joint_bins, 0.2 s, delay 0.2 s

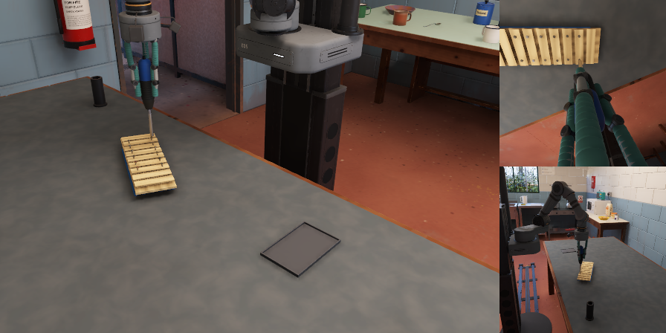R joints -38 77 28 117 -10 41 -68, 439 -110 182, 0 0 -100, 31 -95 0, 35. Torso joints 793. Base. Camera 1081 915 612, -62 -61 -49, -71 71 1

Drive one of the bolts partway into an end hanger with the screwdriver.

129 126 129 126 127 130 129 40 128 128 128 128
